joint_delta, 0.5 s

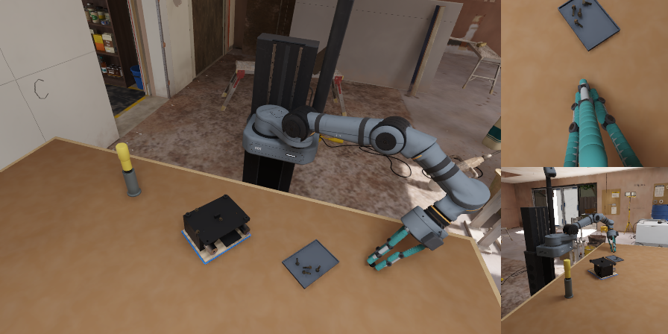R joints -48 -16 66 51 -60 102 71, 468 420 22, 29 -50 -82, -55 -79 28, 22. Torso joints 640. Base. Camera 998 124 704, -76 -16 -63, -26 96 8

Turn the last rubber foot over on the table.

R588435420608625370531498 B500500500
